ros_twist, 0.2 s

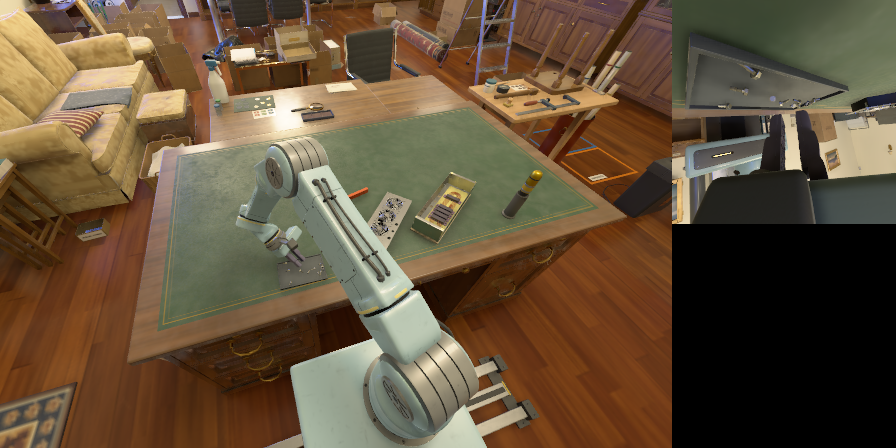R 485 136 799, -46 -50 -73, 73 -68 0, 12. Base. Camera 14 162 1523, 62 -20 -76, -30 -95 0

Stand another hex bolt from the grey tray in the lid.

twist: {linear: {x: 0.000, y: 0.087, z: 0.000}, angular: {x: -0.27, y: 0.26, z: -0.19}}
gripper: {position: 0.012}
cmd_vel: {linear: {x: 0.000, y: 0.000}, angular: {z: 0.00}}
